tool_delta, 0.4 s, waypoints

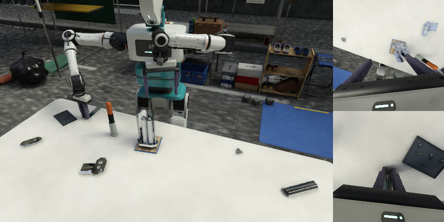R -543 872 1188, 0 100 -1, -89 0 46, 23. L -34 547 922, -1 100 1, -99 -1 -15, 126. Base. Camera 887, -1 58 82, 100 2 0

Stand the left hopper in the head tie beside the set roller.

R487502497500499501500 L500500500 B500500500
